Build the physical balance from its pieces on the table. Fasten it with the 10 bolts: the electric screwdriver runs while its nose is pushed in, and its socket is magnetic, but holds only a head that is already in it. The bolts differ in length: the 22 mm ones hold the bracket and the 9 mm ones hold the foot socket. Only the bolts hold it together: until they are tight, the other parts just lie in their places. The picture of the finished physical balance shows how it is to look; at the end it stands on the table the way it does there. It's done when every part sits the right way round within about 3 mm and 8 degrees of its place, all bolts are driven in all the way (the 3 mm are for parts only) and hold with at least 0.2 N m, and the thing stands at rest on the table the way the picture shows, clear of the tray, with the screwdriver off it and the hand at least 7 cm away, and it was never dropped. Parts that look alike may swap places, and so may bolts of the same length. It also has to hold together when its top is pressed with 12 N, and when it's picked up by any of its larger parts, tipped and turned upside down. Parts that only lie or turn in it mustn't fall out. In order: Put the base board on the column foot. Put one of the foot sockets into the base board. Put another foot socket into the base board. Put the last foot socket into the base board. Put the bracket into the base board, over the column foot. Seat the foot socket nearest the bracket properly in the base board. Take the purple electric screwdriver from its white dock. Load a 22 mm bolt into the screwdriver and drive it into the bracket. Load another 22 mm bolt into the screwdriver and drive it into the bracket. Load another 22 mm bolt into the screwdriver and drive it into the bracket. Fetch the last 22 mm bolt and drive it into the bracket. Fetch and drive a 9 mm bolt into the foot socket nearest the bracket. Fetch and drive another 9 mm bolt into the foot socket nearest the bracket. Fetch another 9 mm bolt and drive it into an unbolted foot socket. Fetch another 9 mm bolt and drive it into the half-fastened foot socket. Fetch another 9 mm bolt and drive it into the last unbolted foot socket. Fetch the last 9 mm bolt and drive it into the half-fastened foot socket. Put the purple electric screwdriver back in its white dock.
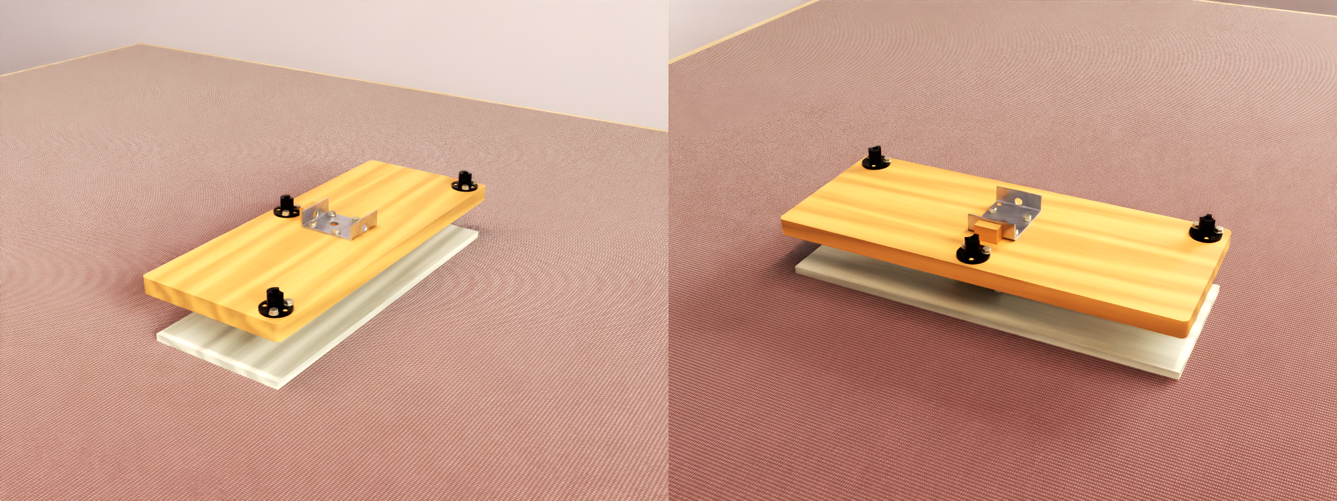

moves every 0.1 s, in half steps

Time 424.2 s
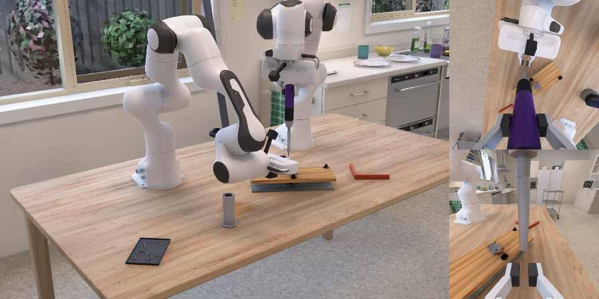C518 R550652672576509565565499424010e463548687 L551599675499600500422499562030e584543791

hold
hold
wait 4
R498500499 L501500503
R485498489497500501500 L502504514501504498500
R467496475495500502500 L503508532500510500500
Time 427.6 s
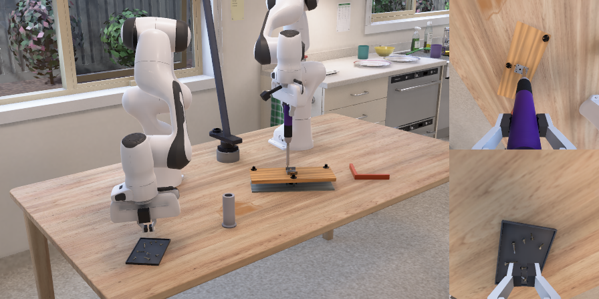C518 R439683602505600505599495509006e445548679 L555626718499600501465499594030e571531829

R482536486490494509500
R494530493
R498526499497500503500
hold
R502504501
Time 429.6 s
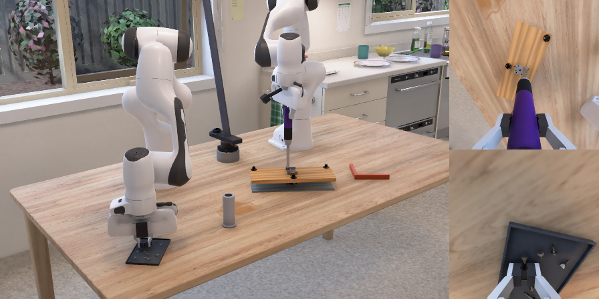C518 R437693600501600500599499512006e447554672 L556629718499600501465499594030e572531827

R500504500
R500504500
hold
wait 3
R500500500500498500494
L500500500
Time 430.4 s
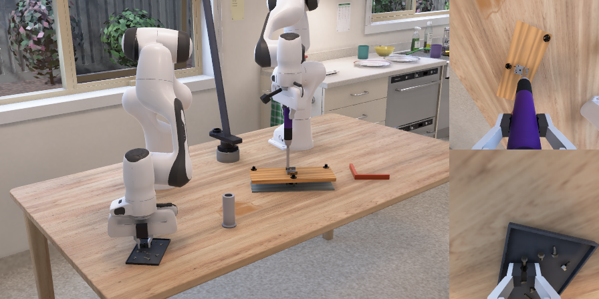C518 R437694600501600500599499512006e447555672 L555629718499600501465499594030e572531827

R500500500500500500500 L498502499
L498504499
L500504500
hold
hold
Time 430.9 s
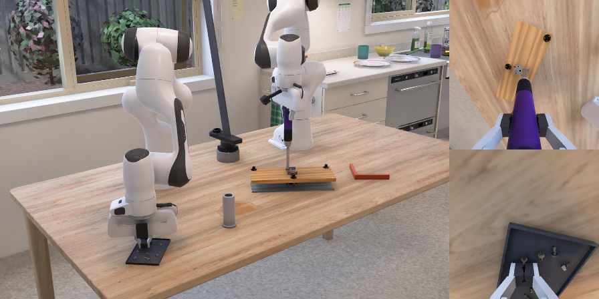C518 R437694600501600500599499512002e447555672 L555630718499600501465499594030e572531827

R500494500
R500488500
R500478500
R499472502
R500476500
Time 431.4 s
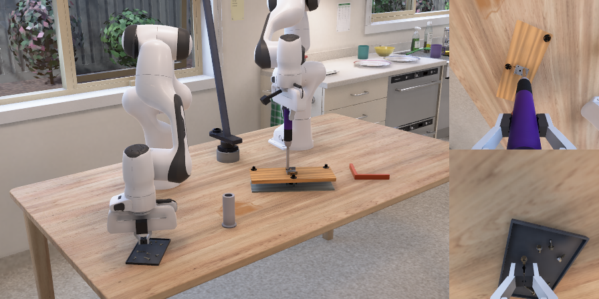C518 R437689600501600500599499512002e446552675 L555630718499600501465499594030e572531827

hold
hold
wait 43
L500500500
L500502500
L500504500
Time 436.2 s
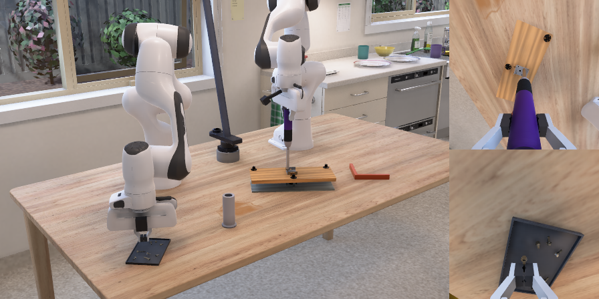C518 R437688601501600500599499512002e446551675 L555630718499600501465499594030e572531827

hold
L500502500
L500502500
L500504500
hold
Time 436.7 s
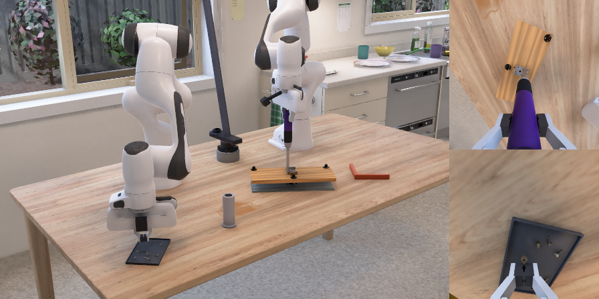C518 R437688601501600500599499512002e446551675 L555631718499600501465499594030e573531826

hold
hold
hold
hold
L500502500
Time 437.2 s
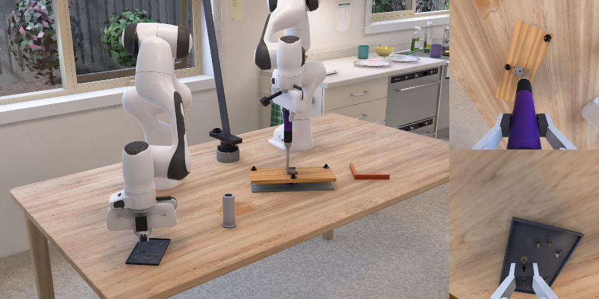C518 R437688601501600500599499512002e446551675 L555631718499600501465499594030e573531826

hold
L500504500
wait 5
R506492507 L500504504
R517478516503502499500 L500502509
R532460532504508495500
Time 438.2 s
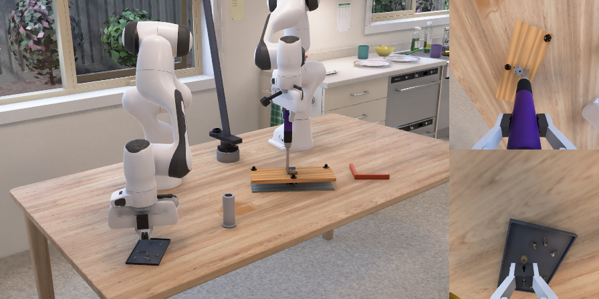C518 R439686602501600500599499512002e447550677 L555631718499600500465500594030e572531827

R545448546509514491500 L500502504503500499500
R555444557512518488500 L499502497
R560446566515518487500 L500502489
R564454572516518488500 L501502487
R568460574516520488500 L501502492
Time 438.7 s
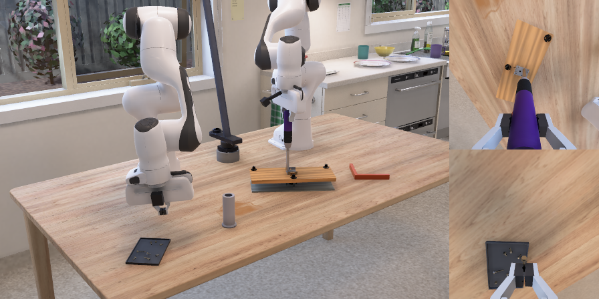C518 R453673617512599509599489495002e445539694 L555631717499600502465498594030e573531825

R571468576518520488500 L498502499
R572472576518520488500 L491502505
R573476576518518488500 L490502507
R573478576518518488500
R573480578518518488500 L504502502
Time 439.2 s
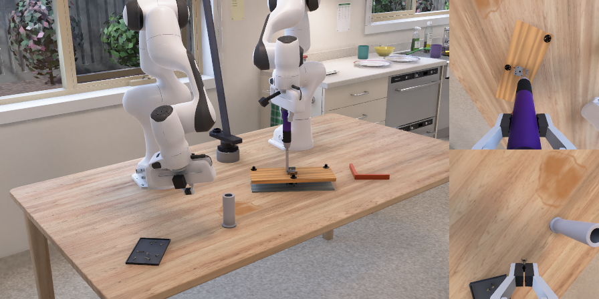C518 R472666637524595520595481475002e443533708 L554631717501600501465499594030e573531825

R573480578517518490500 L513502501
R572480580519518491500 L514502502
R571482582521518492500
R567488585520518489500 L499502502
R566494588519516491500 L494502499
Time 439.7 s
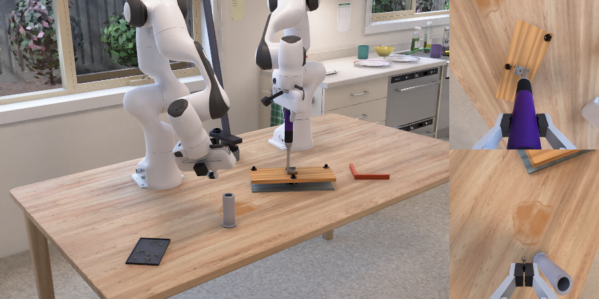C518 R490661658536588530587480456002e441530719 L556631718499600501465499594030e573531826

R562502591521516492500 L494504499
R560510592523516493500 L497508501
R555512592523516493500 L499508502
R554512594521516492500 L500508500
R554510594523516493500 L500508500
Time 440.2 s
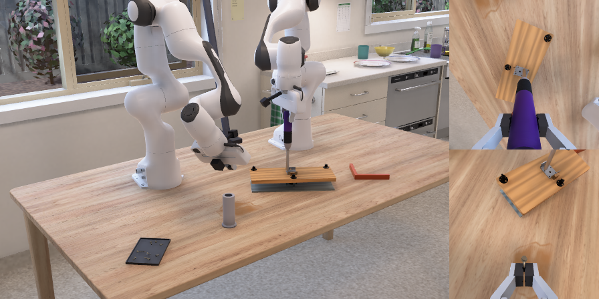C518 R506663683547579539578484439002e443530723 L555632718500600501465499594030e573531825

R553512592523514493500 L500510500
R553512592522514495500
R552512591524514495500
R550524584524514495500 L501506503
R547544571521512496500
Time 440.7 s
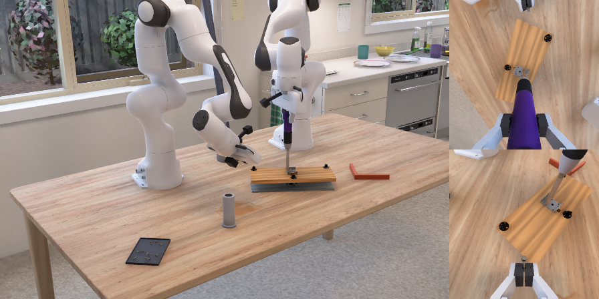C518 R519667706556568548568495427002e450531723 L555632717499600501465499594030e573531825

R538552552514508498500 L499508502
R525548533
R514536517 L499504502
R506522507501500498500 L500496500
R502510501 L500496500
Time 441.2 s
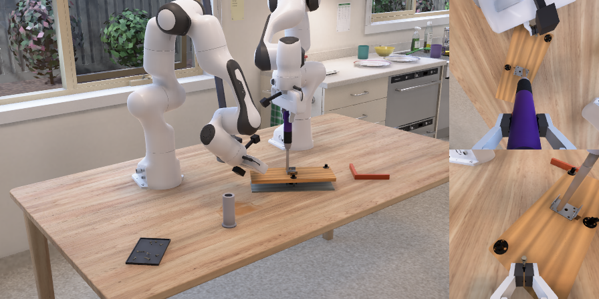C518 R526677714558564550566499425002e464536714 L555632718500600501465499594030e573531825

R500506500
R502504501
hold
hold
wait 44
L500504500
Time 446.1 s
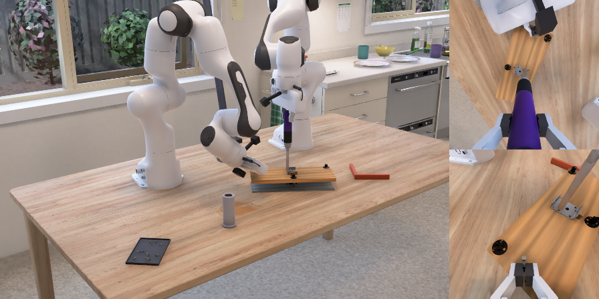C518 R526678714559564550566499425002e465537713 L555631718500600501465499594030e573531826

L500506500
L500508500
L500508500
L500510500
hold
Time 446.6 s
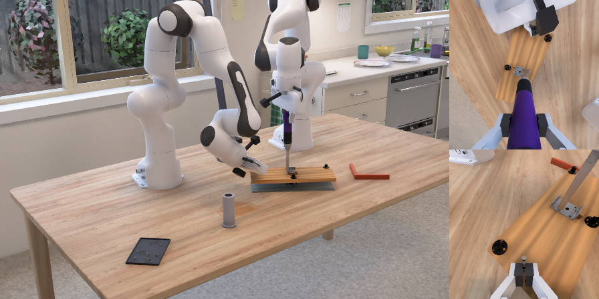C518 R526678714559564550566499425002e465537713 L555632717500600501465499594030e573531825

hold
hold
L502506501
hold
hold
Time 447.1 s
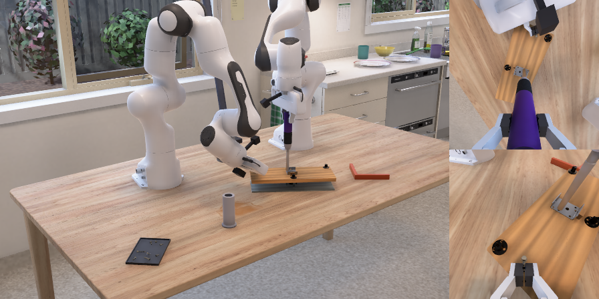C518 R526678714559564550566499425002e465537713 L555633717499600501465499594030e573531825

hold
L500508500
hold
hold
hold
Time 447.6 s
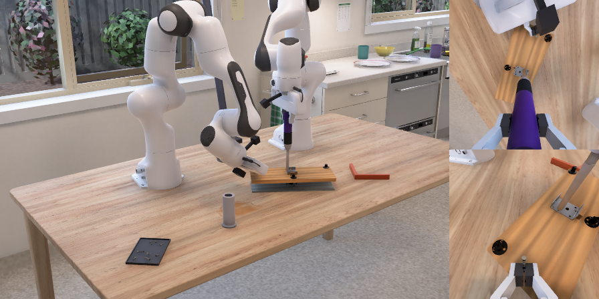C518 R526678714559564550566499425002e465537713 L555633717499600501465499594030e573531825

hold
hold
hold
L499508502
hold
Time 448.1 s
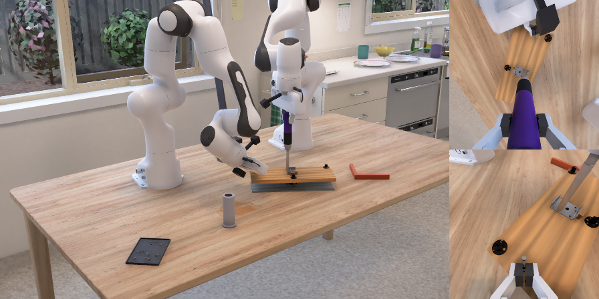C518 R526678714559564550566499425002e465537713 L555633717500600501465499594030e573531825

hold
hold
L500508500
hold
hold
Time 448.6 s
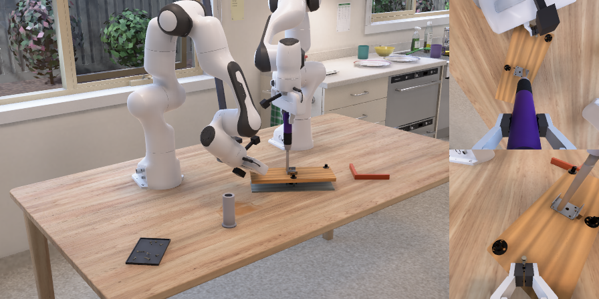C518 R526678714559564550566499425002e465537713 L555633717500600501465499594030e573531824

hold
hold
hold
hold
hold
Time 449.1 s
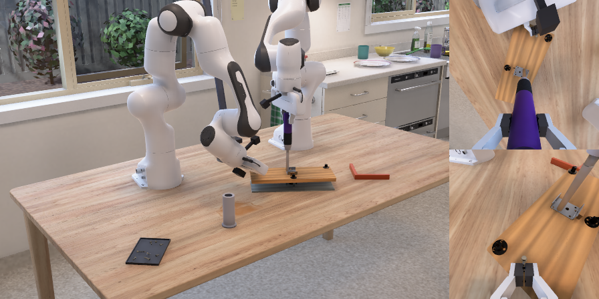C518 R526678714559564550566499425002e465537713 L555633717500600501465499594030e573531824

hold
hold
hold
L500508500
hold
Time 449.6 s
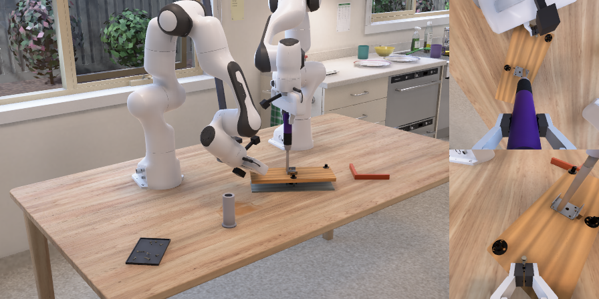C518 R526678714559564550566499425002e465537713 L555633717500600501465499594030e573531824

hold
hold
hold
hold
hold
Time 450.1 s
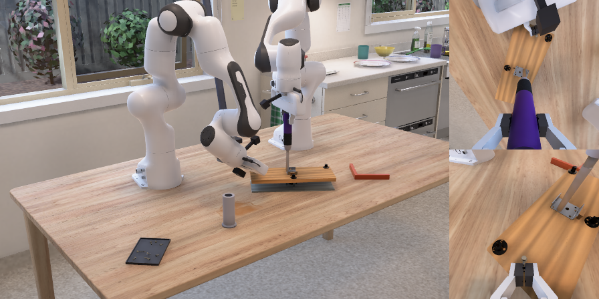C518 R526678714559564550566499425002e465537713 L555634717500600501465499594030e573531824

hold
hold
hold
hold
L500508500
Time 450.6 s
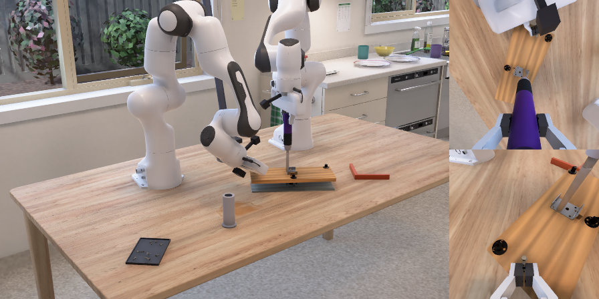C518 R526678714559564550566499425002e465537713 L555634717500600501465499594030e573531824

hold
hold
hold
hold
hold
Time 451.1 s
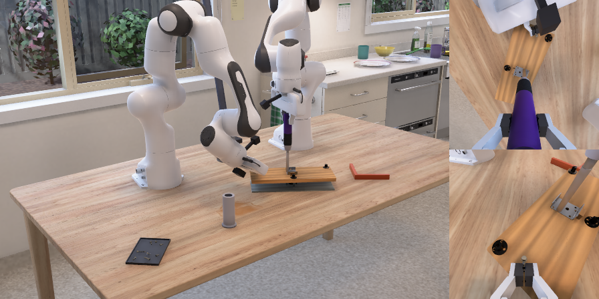C518 R526678714559564550566499425002e465537713 L555634717500600501465499594030e573531824

hold
hold
L502508501
hold
hold
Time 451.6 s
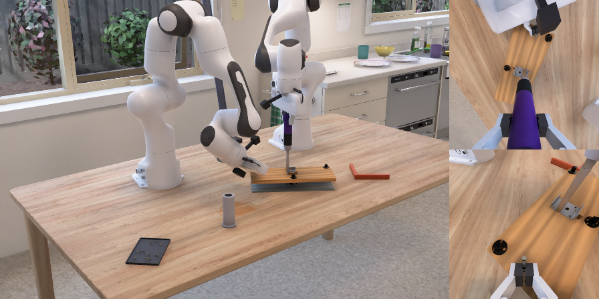C518 R526678714559564550566499425002e465537713 L555634717499600501465499594030e573531824

L499508502
hold
hold
L500508500
hold
hold
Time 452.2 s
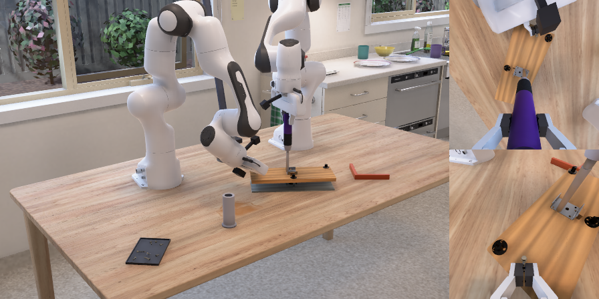C518 R526678714559564550566499425002e465537713 L555634717500600501465499594030e573531824

hold
hold
hold
R500502500
hold
R500502500
